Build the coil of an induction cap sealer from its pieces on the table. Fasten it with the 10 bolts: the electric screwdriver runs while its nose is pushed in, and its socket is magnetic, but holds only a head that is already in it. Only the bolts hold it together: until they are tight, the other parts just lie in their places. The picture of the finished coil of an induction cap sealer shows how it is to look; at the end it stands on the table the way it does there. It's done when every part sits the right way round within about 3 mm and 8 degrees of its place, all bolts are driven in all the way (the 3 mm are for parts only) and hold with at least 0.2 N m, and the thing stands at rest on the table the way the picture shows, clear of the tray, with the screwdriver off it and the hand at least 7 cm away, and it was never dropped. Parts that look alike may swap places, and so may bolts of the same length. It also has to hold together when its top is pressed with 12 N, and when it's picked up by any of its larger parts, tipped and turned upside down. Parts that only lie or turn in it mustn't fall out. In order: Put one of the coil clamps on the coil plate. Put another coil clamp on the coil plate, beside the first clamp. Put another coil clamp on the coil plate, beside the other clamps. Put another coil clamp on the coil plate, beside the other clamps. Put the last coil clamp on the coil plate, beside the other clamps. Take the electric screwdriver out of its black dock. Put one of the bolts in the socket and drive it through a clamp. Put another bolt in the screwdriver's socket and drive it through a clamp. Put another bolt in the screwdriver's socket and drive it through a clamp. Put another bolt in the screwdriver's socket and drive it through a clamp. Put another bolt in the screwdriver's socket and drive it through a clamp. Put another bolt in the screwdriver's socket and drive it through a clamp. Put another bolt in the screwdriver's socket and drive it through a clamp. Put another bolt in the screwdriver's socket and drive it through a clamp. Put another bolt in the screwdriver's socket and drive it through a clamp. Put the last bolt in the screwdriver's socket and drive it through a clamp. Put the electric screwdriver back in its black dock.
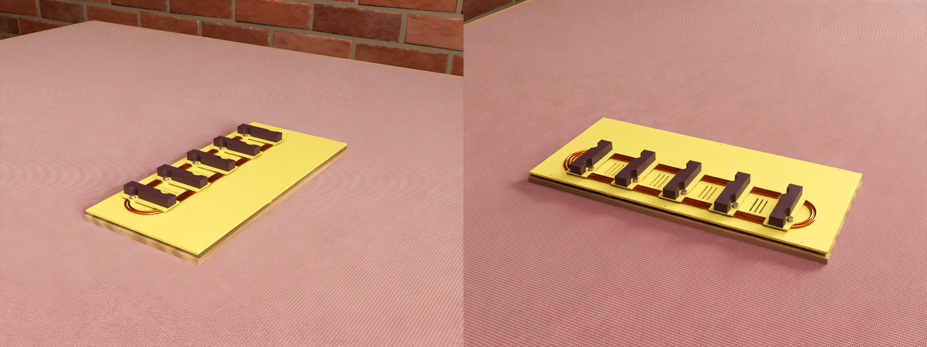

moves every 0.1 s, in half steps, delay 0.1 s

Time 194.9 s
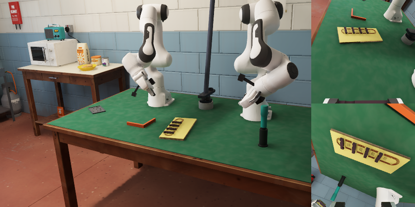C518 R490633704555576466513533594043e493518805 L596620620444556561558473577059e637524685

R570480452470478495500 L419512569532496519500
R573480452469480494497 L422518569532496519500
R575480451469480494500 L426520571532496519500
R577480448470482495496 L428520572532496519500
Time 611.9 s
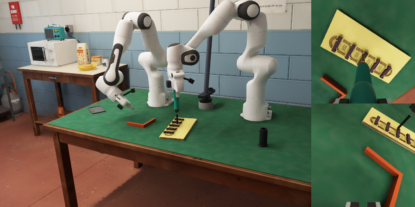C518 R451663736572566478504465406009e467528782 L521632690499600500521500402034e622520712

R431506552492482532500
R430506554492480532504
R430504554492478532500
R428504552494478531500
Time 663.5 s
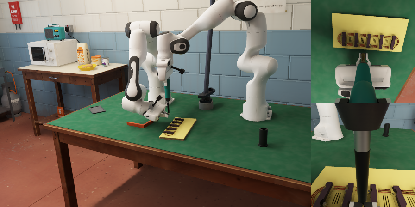C518 R509664698593526473473500404002e476541758 L509616698500600500473500404034e620521712

R500496500
hold
R500498500
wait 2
R500500500
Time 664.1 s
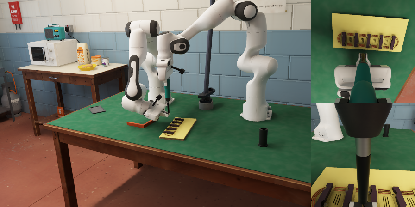C518 R509663698593526473473500404002e476540759 L509616697500600500473500404034e620521712

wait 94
R500500500500500500514
R500500500500500500508
hold
hold
hold
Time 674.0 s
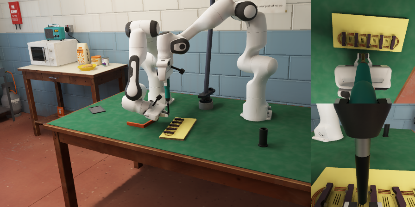C518 R509663698593526473473500404010e476540759 L509616698500600500473500404034e620521712

hold
R499500501
R483498505 L500488497
R462496512 L499478493
R440498527499500501500 L498486477500496500500
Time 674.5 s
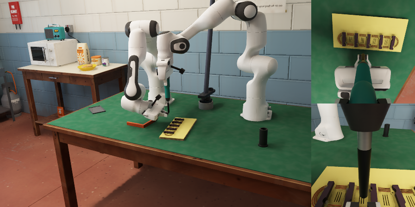C518 R506663699593526473473500404010e476540759 L509615697500600500473500404034e620521712

R428504544499500504500 L497506459500494500500
R422504558497498508500 L496524438500488500500
R418500565494496514500e487482527 L492534425500484500500
R417498566491494520500 L493542429500486500500
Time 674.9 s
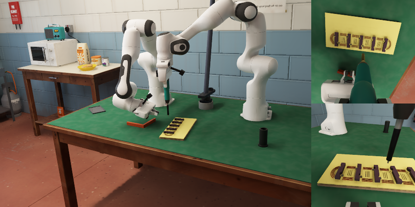C518 R491663709592530473473496404010e471539762 L508617687500600500480500402034e618521709

R418500565488492525500 L494546445500492500500
R420502563490490529500 L496546465499496501500
R421502559488488531500 L499544479
R424504557487488532500 L502534493
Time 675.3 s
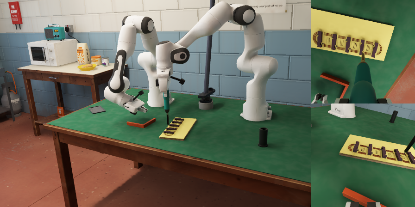C518 R473663723586545475481483403010e469533770 L507627676500600500486500401034e612525702

R425504558488486534500 L501524499500500500500
R425506558491484534500 L501512501
R424506557491484534500
R424506557489484532500
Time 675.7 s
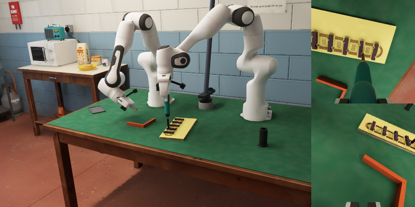C518 R456664735575562478496471404010e468529778 L507632676500600500486500401034e610526700

R425504555491484531504
R427506557492482532500
R425506555494480534500
R422506558495480532497
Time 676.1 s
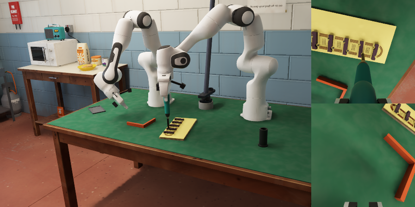C518 R440665747562577482516465407014e468526785 L507632676499600500486500401034e610526700

R421504562495480530500
R422504564497480531500
R424504559497478531500
R424506557499478531500
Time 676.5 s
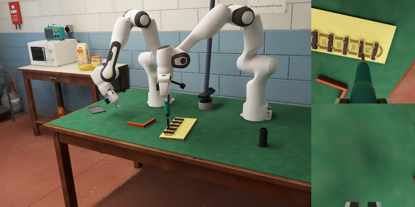C518 R424666761546588487537468413011e466525789 L507632676499600500486500401034e610526700

R423506555499478531500
R421506554499478531500
R421504554501478530500
R424506559504476530500e485510490
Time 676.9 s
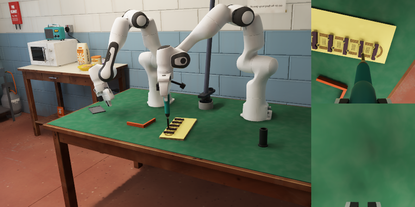C518 R409667771530595491555475420011e464525791 L507632676499600500486500401034e610526700

R425508564504476530500
R424508565504478527500
R418504565505480523500
R415502562505484520500
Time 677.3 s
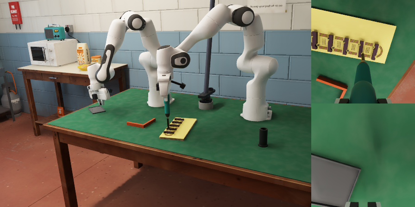C518 R391668786509600497573491432011e459527790 L507632676499600500486500401034e610526700

R417504561504490516500
R430520554501494510500
R447538543501498504500
R471548525
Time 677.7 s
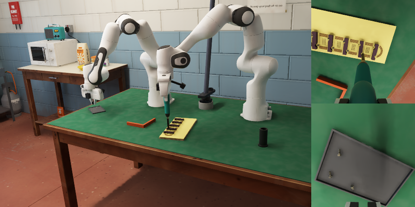C518 R375671799501600499578499438011e450533789 L507632676499600500486500401034e610526700

R487546510500500503500
R496530501
hold
hold
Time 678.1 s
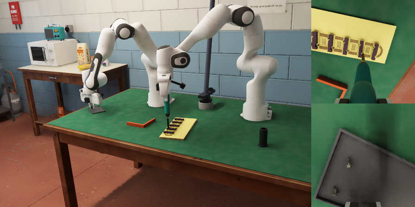C518 R372679801500600500579499438011e442539787 L507632676500600500486500401034e610526700

hold
hold
hold
hold
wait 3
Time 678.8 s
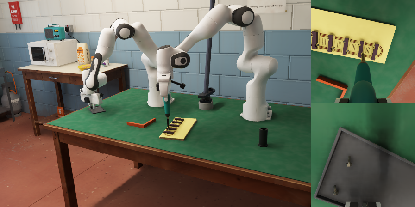C518 R372679801500600499578500438011e442539787 L507632676500600500486500401034e610526700

hold
hold
hold
hold
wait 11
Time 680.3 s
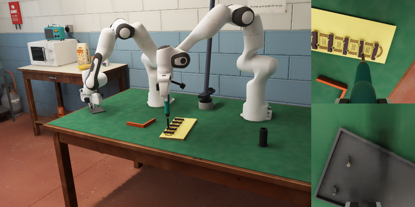C518 R372679801500600499578500438011e442539787 L507632676499600500486500401034e610526700

hold
hold
hold
hold
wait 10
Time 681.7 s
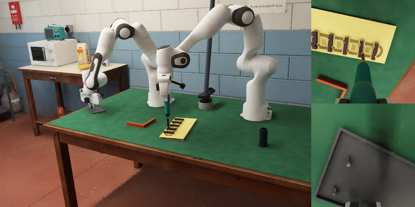C518 R372679801500600499578500438011e442539787 L507632676499600500486500401034e610526700

hold
hold
hold
hold
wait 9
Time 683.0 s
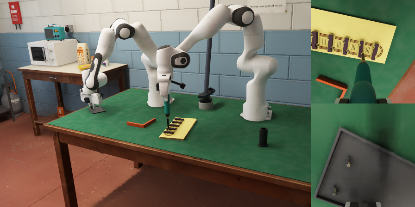C518 R372679801500600499578500438011e442539787 L507632676499600500486500401034e610526700

hold
hold
hold
hold
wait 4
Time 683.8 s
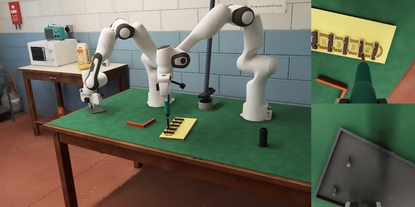C518 R372679801500600499578500438011e442539787 L507632676499600500486500401034e610526700

hold
hold
hold
hold
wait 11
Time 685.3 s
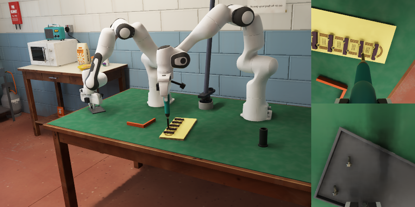C518 R372679801500600499578500438011e442539787 L507632676499600500486500401034e610526700

hold
hold
hold
hold
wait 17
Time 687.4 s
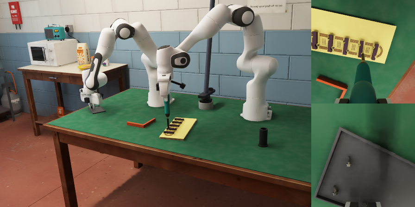C518 R372679801500600499578500438011e442539787 L507632676499600500486500401034e610526700

hold
R499504499
R500514497500502500500 L499500501
R501516499 L499502501
R500510500
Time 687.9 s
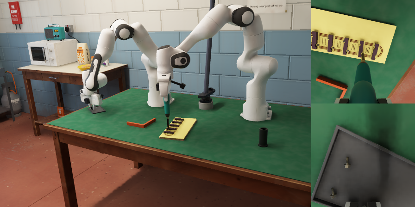C518 R372681800500600500578500437011e441540787 L507632676499600500486500401034e610526700

R497502500 L500500500
L500500500
R500500500500500500489 L501502501e502502493
L501502501
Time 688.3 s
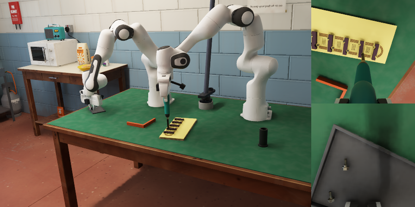C518 R372681800500600500578500437010e440541787 L507633676499600500486500401034e610526700

hold
hold
R503496500
R506490500
R511486503
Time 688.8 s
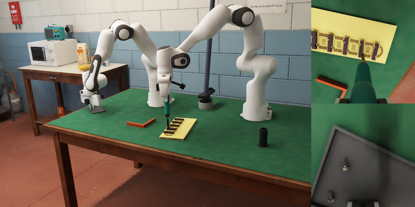C518 R372681801500600500578500437006e440541787 L507633676499600500486500401034e610526699

R521490510
R524500513
R515510507
R508512503
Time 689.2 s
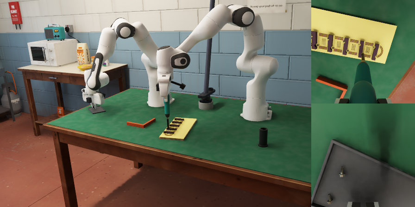C518 R376679802500600499578500437006e442538788 L507633676499600500486500401034e610526699

R504510501
R500504500500500500514
R499502499500500500506
hold
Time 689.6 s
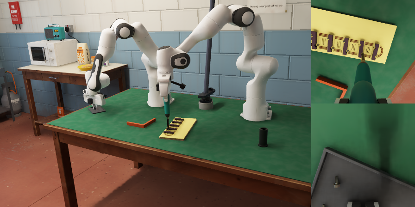C518 R377681803500600500578500437006e441539788 L507633676499600500486500401034e610526699

R500500500
hold
hold
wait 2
R499494499
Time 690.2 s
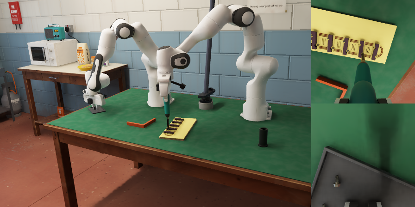C518 R377681803500600500578500437012e441539788 L507633676499600500486500401034e610526699

R497482494500500500503
R492478486
R485488478
R485500481501500499494e500508480
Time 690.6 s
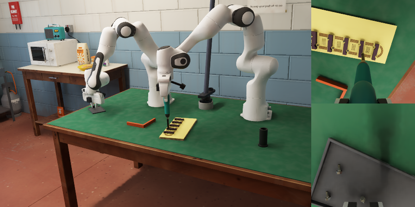C518 R376678800500600499578500437015e443538788 L507633676499600500486500401034e610526699

hold
hold
hold
R499500499
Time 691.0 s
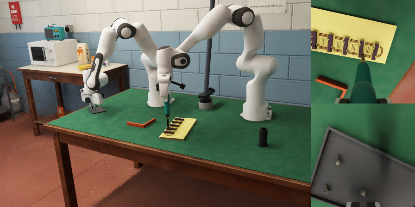C518 R374678799500600500578500437008e443539786 L507633676499600500486500401034e610526699

hold
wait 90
R501502499500498500500 L500498500500500500500
R501506499500494500500 L500494500
R501510499
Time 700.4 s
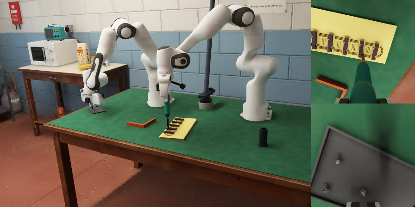C518 R374678798500600500578500438008e443539786 L507633676499600500486500401034e610526700

R501512499500498500500 L499494501
R500510497 L501498501
L501500501
R500502500 L500502500
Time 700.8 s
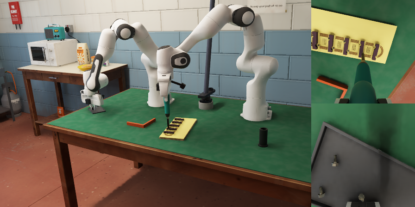C518 R374680798500600500580500440008e442540786 L507632676499600500486500401034e610526700

R501504501 L500502500
L500502500
L500502500
hold
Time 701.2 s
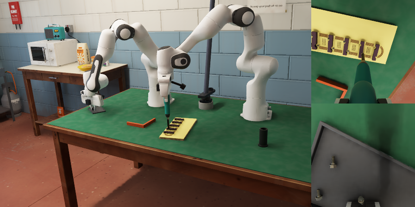C518 R374681798500600500580500440008e441540785 L507633676499600500486500401034e610526700

hold
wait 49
R500498500 L499498501
R500496500
L501500501
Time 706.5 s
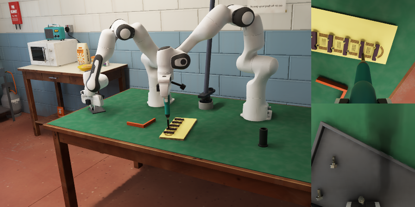C518 R374681798500600500580500440008e441540786 L507634676499600500486500401034e610526699

hold
L500502500
hold
hold
